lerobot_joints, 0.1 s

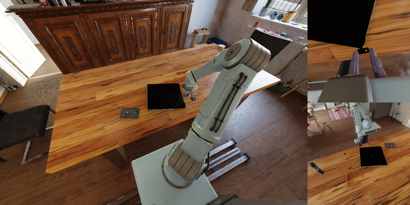R joints 63 42 36 113 -49 38 -15, 454 -287 119, 10 0 -99, 5 -100 1, 23. Torso joints 514. Base. Camera 10 155 737, 59 -25 -77, -39 -92 0
{"j1.pos": 63.1, "j2.pos": 41.8, "j3.pos": 35.6, "j4.pos": 112.5, "j5.pos": -48.7, "j6.pos": 37.8, "j7.pos": -15.0, "grip.pos": 32, "t1.pos": 513.7, "forward.pos": 0.0, "left.pos": 0.0, "turn_left.pos": 0.0}

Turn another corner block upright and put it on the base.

{"j1.pos": 57.8, "j2.pos": 37.6, "j3.pos": 30.2, "j4.pos": 121.4, "j5.pos": -47.5, "j6.pos": 20.1, "j7.pos": 3.3, "grip.pos": 0, "t1.pos": 513.7, "forward.pos": 0.0, "left.pos": 0.0, "turn_left.pos": 0.0}
